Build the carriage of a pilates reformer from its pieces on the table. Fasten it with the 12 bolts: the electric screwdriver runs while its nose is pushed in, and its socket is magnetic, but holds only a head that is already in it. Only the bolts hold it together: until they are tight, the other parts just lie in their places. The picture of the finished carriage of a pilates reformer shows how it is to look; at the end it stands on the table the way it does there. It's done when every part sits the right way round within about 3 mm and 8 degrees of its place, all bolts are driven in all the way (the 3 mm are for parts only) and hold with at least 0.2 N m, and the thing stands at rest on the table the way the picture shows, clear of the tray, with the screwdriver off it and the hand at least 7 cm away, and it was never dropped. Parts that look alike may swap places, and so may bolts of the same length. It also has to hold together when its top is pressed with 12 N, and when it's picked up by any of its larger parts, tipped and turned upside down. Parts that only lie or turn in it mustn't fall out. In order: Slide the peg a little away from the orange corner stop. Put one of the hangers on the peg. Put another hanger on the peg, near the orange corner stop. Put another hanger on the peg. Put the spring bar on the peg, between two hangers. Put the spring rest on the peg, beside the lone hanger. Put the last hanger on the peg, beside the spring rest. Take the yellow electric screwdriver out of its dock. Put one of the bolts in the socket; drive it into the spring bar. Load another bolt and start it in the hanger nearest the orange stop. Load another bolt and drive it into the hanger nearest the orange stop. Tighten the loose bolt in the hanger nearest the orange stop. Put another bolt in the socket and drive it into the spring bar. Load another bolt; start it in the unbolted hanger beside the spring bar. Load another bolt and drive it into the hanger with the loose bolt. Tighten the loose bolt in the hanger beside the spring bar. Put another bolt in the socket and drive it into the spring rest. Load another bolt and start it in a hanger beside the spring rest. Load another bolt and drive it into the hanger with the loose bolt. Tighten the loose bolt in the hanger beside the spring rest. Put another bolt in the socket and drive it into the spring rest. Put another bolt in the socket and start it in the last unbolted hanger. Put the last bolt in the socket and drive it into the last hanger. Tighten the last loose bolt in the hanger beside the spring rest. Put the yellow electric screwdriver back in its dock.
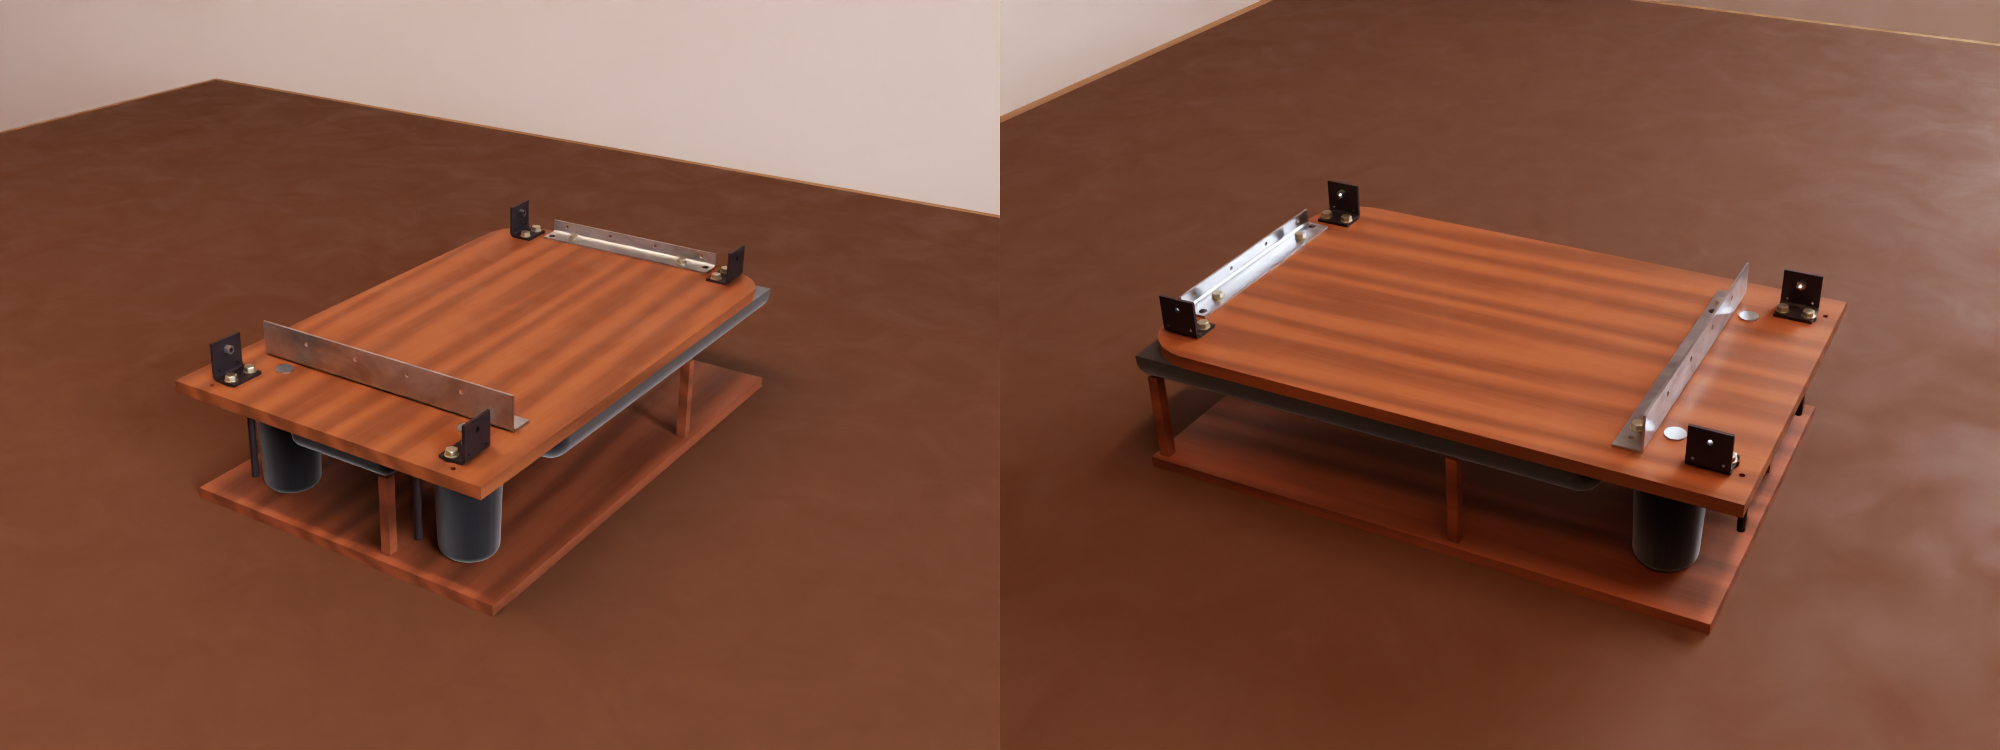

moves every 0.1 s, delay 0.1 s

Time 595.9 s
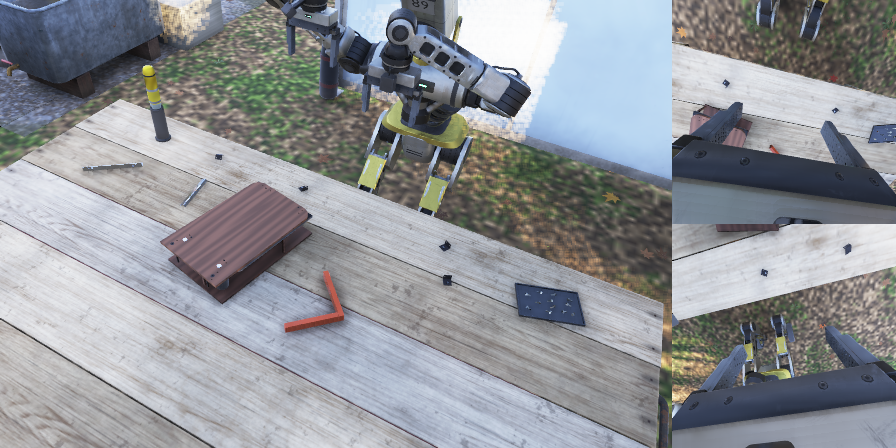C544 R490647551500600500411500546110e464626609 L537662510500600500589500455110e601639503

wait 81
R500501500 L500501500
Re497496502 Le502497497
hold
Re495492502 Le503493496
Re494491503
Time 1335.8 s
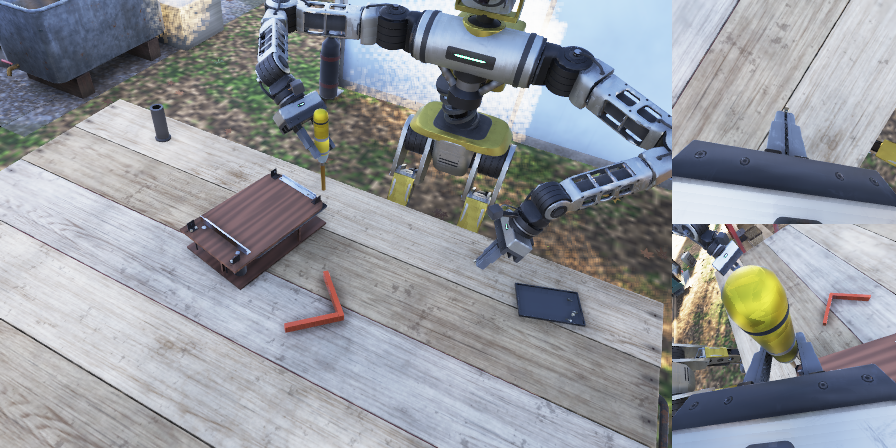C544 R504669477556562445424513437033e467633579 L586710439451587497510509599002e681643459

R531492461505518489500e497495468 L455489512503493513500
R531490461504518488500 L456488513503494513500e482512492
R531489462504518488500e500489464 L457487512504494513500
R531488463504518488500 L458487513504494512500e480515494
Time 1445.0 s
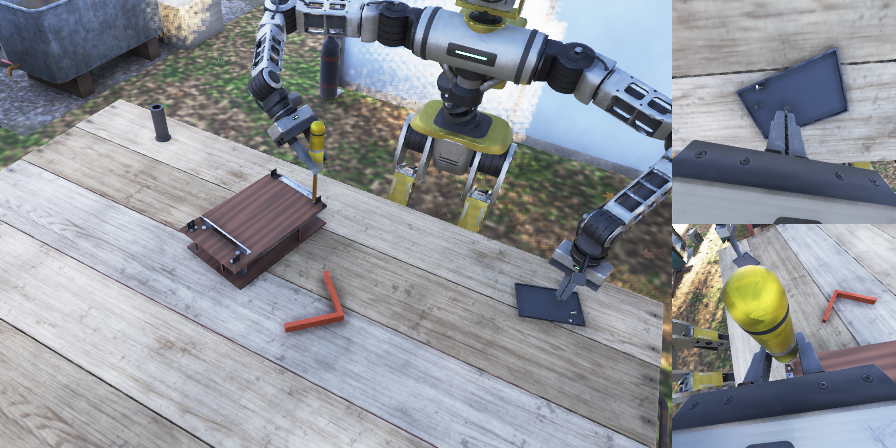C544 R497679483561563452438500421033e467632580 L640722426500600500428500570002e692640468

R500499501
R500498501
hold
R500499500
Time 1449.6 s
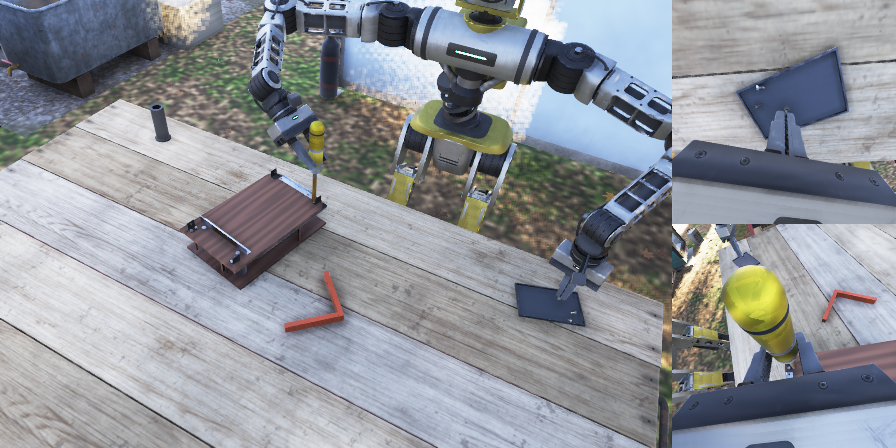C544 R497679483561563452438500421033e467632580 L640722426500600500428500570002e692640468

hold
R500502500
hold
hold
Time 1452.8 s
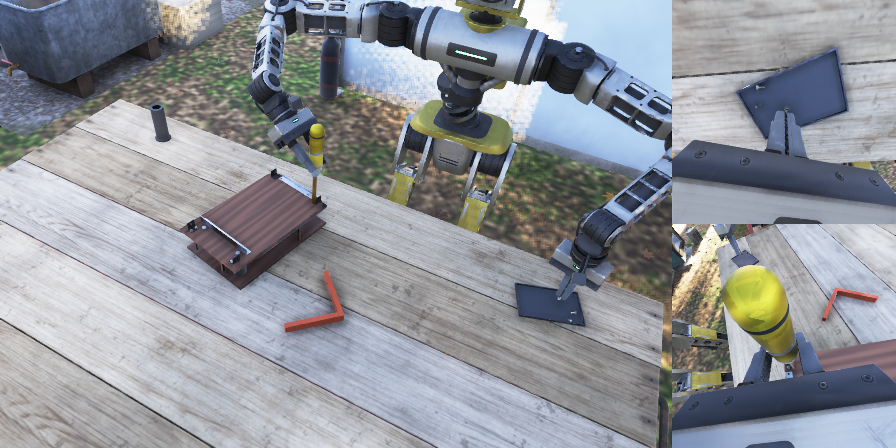C544 R497681483560564452438500421033e467633580 L640722426500600500428500570002e692640468

hold
hold
R501504500
hold
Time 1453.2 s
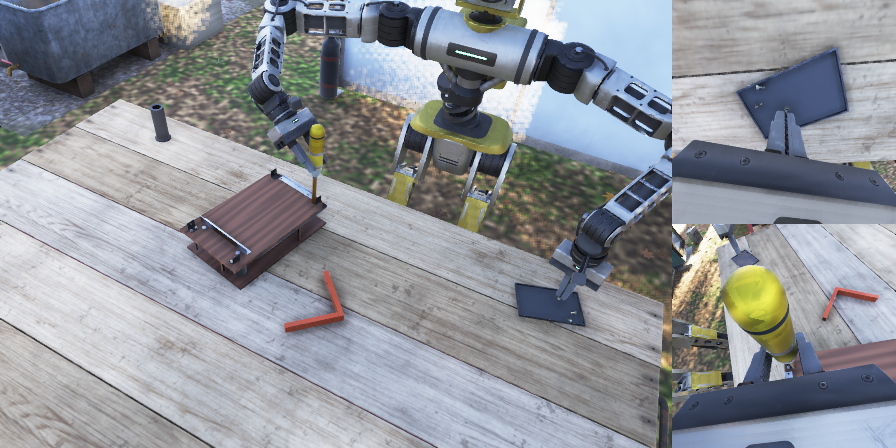C544 R497681483560564452438500422033e467633580 L640722426500600500428500570002e692640468

hold
R501503500
R501501501
R501499501
R501499500
R501499499
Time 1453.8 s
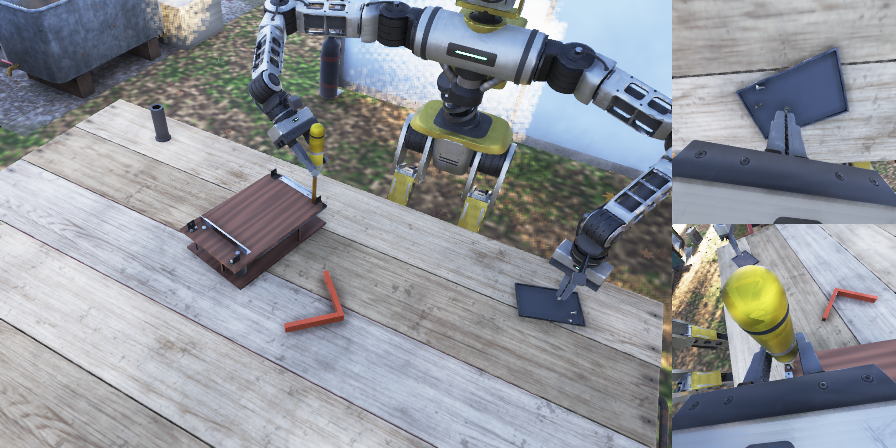C544 R497681483560564452438500422033e467633580 L640722426500600500428500570002e692640468

hold
hold
hold
hold
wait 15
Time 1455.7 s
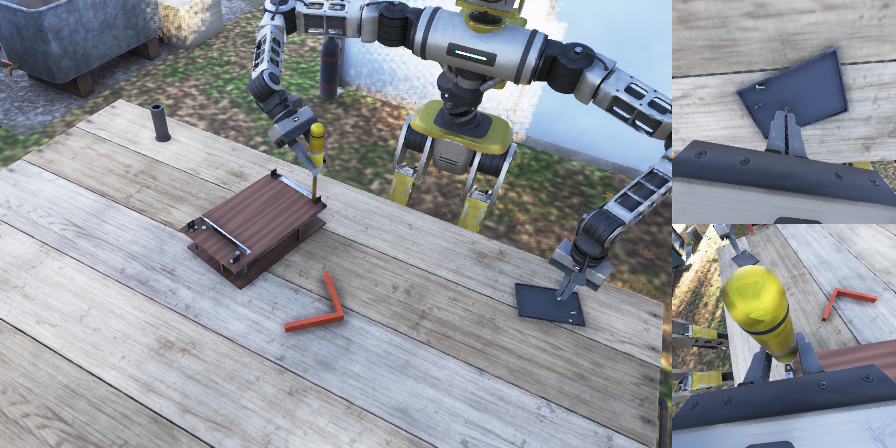C544 R497680483560564452438500421033e467633580 L640722426500600500428500570002e692640468

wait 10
R501500501500498500500
R501500501500495499500
R500499501500495499500
R500498500
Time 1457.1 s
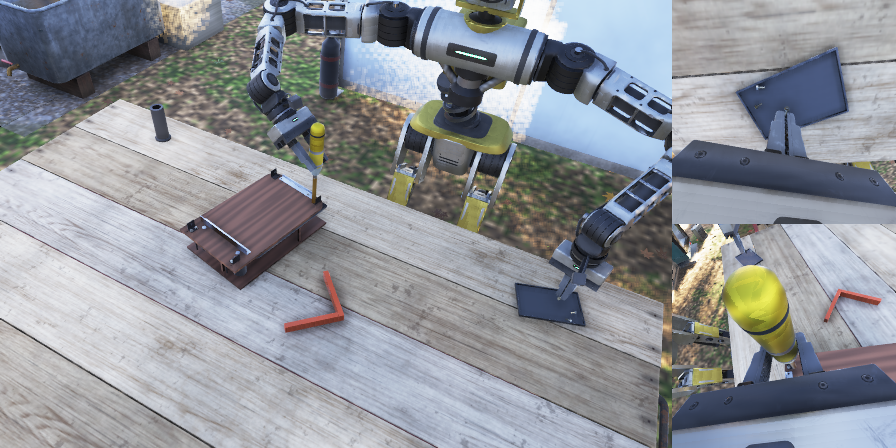C544 R497680483563564455442500418033e467633579 L640722426500600500428500570002e692640468

hold
R501497500
hold
R500496500 L500500500
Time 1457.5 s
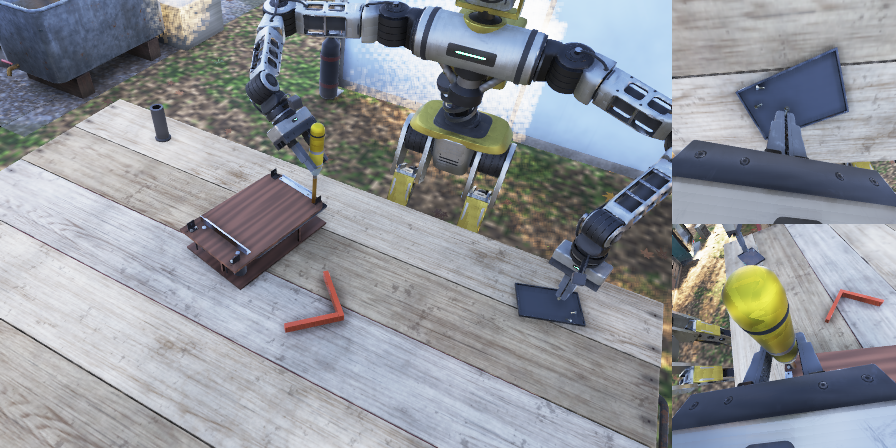C544 R497680483563564456443500418033e467633579 L640722426500600500428500570002e692640468

R500496500
R500496500
hold
hold
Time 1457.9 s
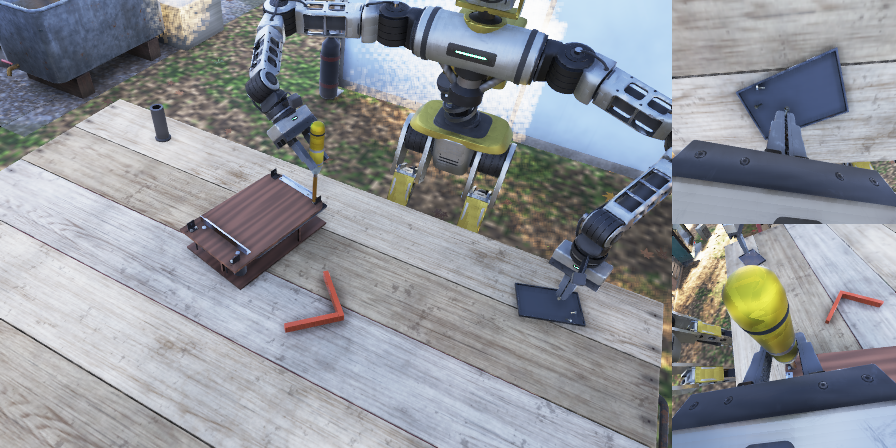C544 R497679483563564456443500418033e467633579 L640722426500600500428500570002e692640468

hold
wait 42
R500497500 L494499501500502501500
R500495500 L485497503500504504500
R500492500 L474494507499506508500
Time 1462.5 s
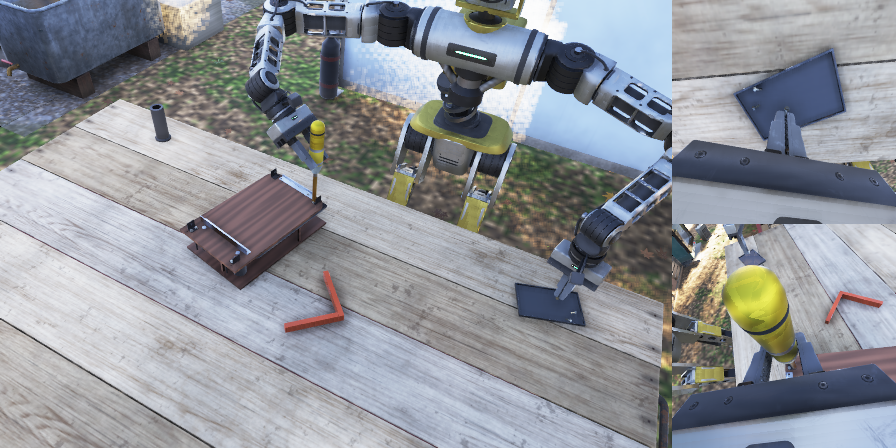C544 R497678483563564456443500418033e467633579 L637722427497600500431498572002e692640467

R500490501 L464493512499509510500
R499489501 L458491514498510512500
R499489501 L455489513497510513500
R500490500 L456488512497510512500
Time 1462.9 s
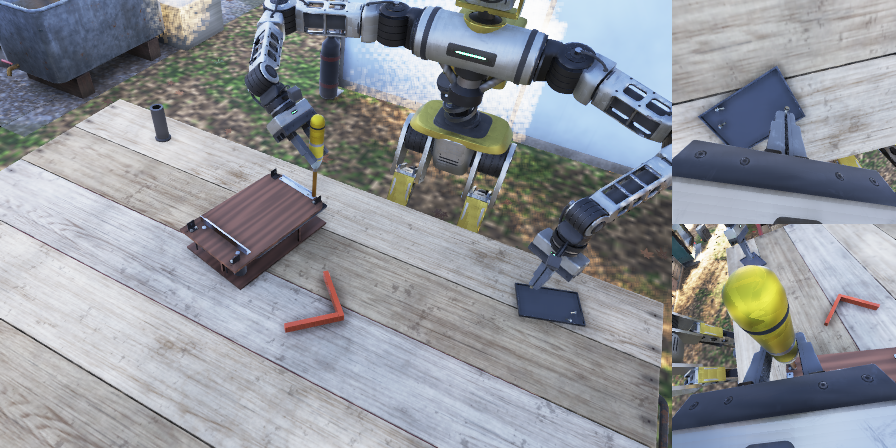C544 R497674483563564456443500418033e467632579 L619718432480598498442490581002e690641466

R501492499 L456489511497510512500
R505493495501503499500e499495497 L456490511497510512500
R511493488503507497500 L457490513496510512500
R518493479504512495500 L457489514495510513500
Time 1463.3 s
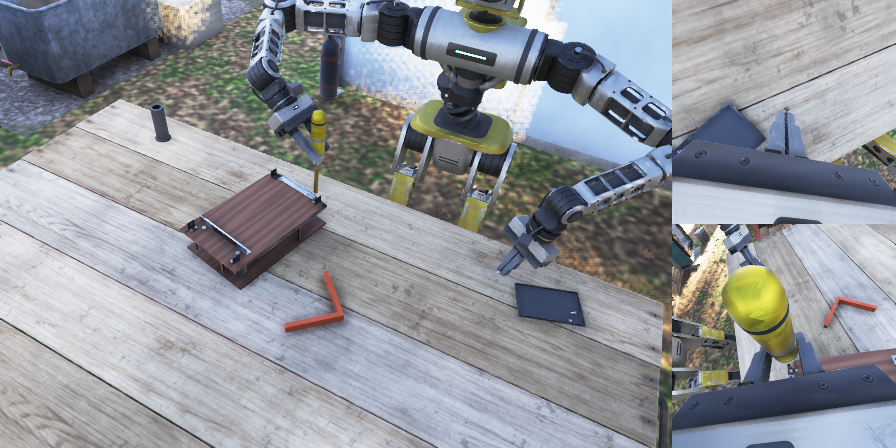C544 R499671482562563454440502420033e467631579 L602714436465594498456486589002e687642463

R524492471505517492500 L456489513495510513500e487505491
R528489467506520490500e498494479 L457489512494509512500
R529488466506520489500 L458487511494509512500
R530487466505520489500 L459487511494509512500
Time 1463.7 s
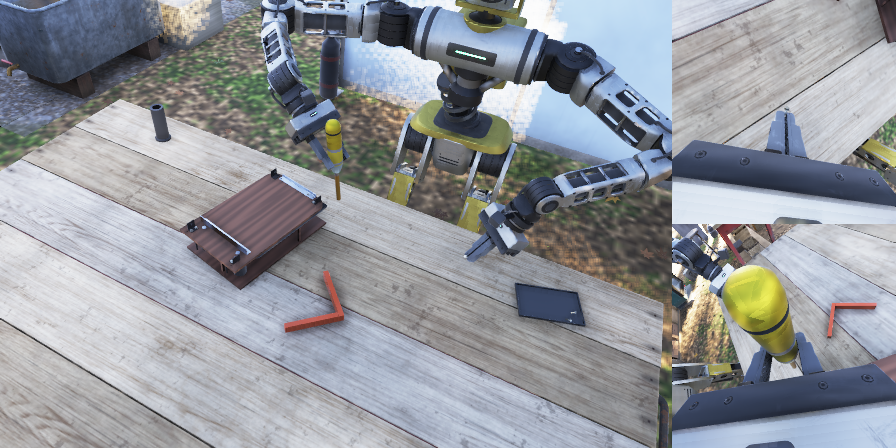C544 R511667467556560443421519442033e466628569 L580708442446584496474488596002e679645459

R531489466505520488500e502486470 L459489510493508512500
R530488466504520487500 L458488510492508512500
R527489468503520487500 L458486511492508512500
R524492473503518488500e510471469 L464487510494506510500
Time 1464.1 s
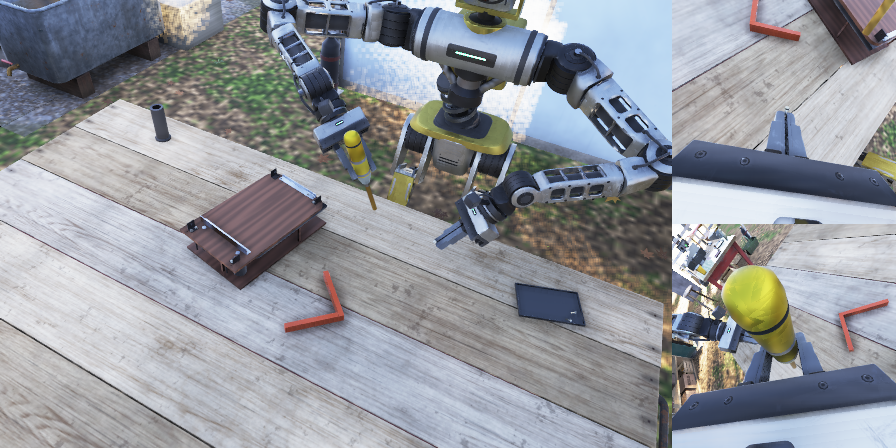C544 R525663452548554431413538470033e468621555 L562702446432573495488496599002e671650455

R521495478502514489500 L476493508496504507500
R518499482501511491500e508492477 L485495505497503505500e492503497
R515506490501506495500 L492496502498501503500
R511512497 L496497500
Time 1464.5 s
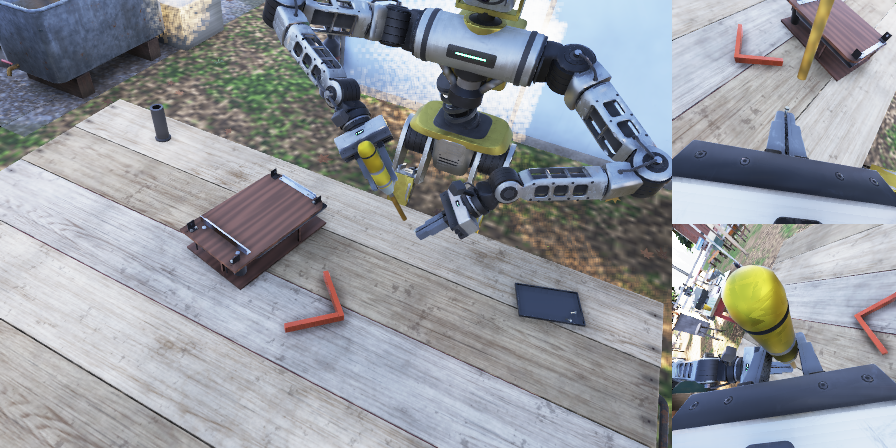C544 R533663445543551425415550485033e472616545 L554700449426567495493500600002e666652454

R508511499
R506508499
R504505500
R502502501 L501499500
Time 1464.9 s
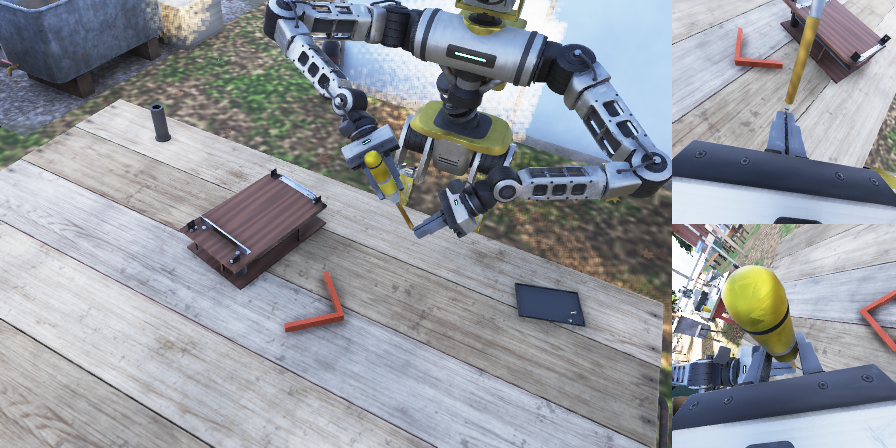C544 R536667445543551425415550485033e472621543 L553699449426567494492500600002e666652454

hold
hold
R500500500
hold
hold
